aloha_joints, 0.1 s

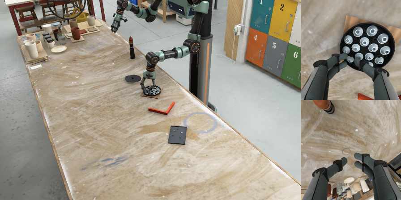R joints 12 31 119 26 -107 -27, 502 -360 256, 36 -10 -93, 74 64 22, 16, tips 0 -17 146, 12 16 147, -12 16 147. L joints 13 9 82 10 -83 -36, 540 291 40, 21 -2 -98, -80 57 -19, 16, tips 0 17 145, 12 -16 146, -12 -16 146. Torso joints 781. Base. Camera 1230 1829 1108, -34 -75 -57, -89 45 -6
[0.235, 0.150, 1.429, 0.176, -1.449, -0.627, 0.12, 0.000, 0.017, 0.145, 0.012, -0.016, 0.146, -0.012, -0.016, 0.146, 0.205, 0.535, 2.083, 0.448, -1.869, -0.467, 0.13, 0.000, -0.017, 0.146, 0.012, 0.016, 0.147, -0.012, 0.016, 0.147, 0.781, 0.000, 0.000, 0.000]

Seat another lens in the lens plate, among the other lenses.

[0.243, 0.156, 1.406, 0.186, -1.435, -0.630, 0.15, 0.000, 0.021, 0.146, 0.012, -0.015, 0.146, -0.012, -0.016, 0.146, 0.209, 0.529, 2.080, 0.443, -1.873, -0.472, 0.13, 0.000, -0.018, 0.145, 0.012, 0.016, 0.147, -0.012, 0.017, 0.147, 0.781, 0.000, 0.000, 0.000]
